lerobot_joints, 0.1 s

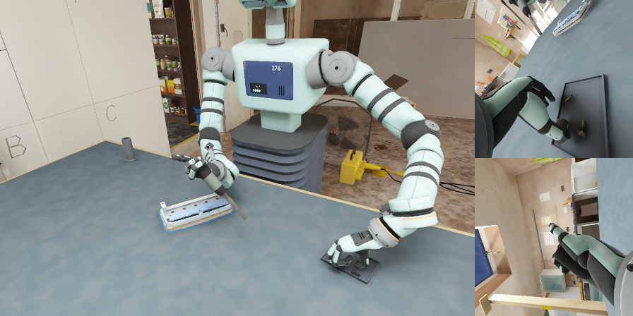R joints 38 -1 -37 74 50 48 72, 571 57 262, 33 46 82, 94 -28 -21, 0, tips 60 78 65, 18 35 74, 4 28 67. L joints 25 60 -20 74 123 -69 -50, 497 391 13, 6 -10 -99, -53 84 -11, 26, tips 13 -7 94, 15 -55 92, 5 -37 62. Torso joints 230. Base. Camera 1032 457 549, -75 -49 -44, -52 85 -4
{"right_j1.pos": 37.8, "right_j2.pos": -1.4, "right_j3.pos": -37.1, "right_j4.pos": 73.9, "right_j5.pos": 50.4, "right_j6.pos": 47.6, "right_j7.pos": 71.9, "right_grip.pos": 0, "right_thumb_x.pos": 60.4, "right_thumb_y.pos": 77.6, "right_thumb_z.pos": 65.3, "right_index_x.pos": 17.5, "right_index_y.pos": 34.6, "right_index_z.pos": 74.3, "right_middle_x.pos": 3.7, "right_middle_y.pos": 28.2, "right_middle_z.pos": 67.5, "left_j1.pos": 24.8, "left_j2.pos": 59.6, "left_j3.pos": -19.8, "left_j4.pos": 74.4, "left_j5.pos": 122.6, "left_j6.pos": -69.3, "left_j7.pos": -50.0, "left_grip.pos": 33, "left_thumb_x.pos": 12.9, "left_thumb_y.pos": -6.9, "left_thumb_z.pos": 94.2, "left_index_x.pos": 14.7, "left_index_y.pos": -54.8, "left_index_z.pos": 91.7, "left_middle_x.pos": 5.1, "left_middle_y.pos": -36.8, "left_middle_z.pos": 62.5, "t1.pos": 229.8, "forward.pos": 0.0, "left.pos": 0.0, "turn_left.pos": 0.0}

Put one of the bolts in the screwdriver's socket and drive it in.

{"right_j1.pos": 37.6, "right_j2.pos": -1.4, "right_j3.pos": -37.0, "right_j4.pos": 74.3, "right_j5.pos": 50.5, "right_j6.pos": 47.4, "right_j7.pos": 71.8, "right_grip.pos": 0, "right_thumb_x.pos": 54.0, "right_thumb_y.pos": 80.6, "right_thumb_z.pos": 66.8, "right_index_x.pos": 17.7, "right_index_y.pos": 32.9, "right_index_z.pos": 66.0, "right_middle_x.pos": 4.4, "right_middle_y.pos": 28.1, "right_middle_z.pos": 59.3, "left_j1.pos": 24.6, "left_j2.pos": 59.7, "left_j3.pos": -19.7, "left_j4.pos": 74.8, "left_j5.pos": 122.6, "left_j6.pos": -69.1, "left_j7.pos": -50.0, "left_grip.pos": 18, "left_thumb_x.pos": 13.9, "left_thumb_y.pos": -18.1, "left_thumb_z.pos": 90.3, "left_index_x.pos": 15.2, "left_index_y.pos": -50.9, "left_index_z.pos": 91.5, "left_middle_x.pos": 5.1, "left_middle_y.pos": -36.8, "left_middle_z.pos": 62.6, "t1.pos": 230.0, "forward.pos": -0.1, "left.pos": -0.1, "turn_left.pos": 0.0}
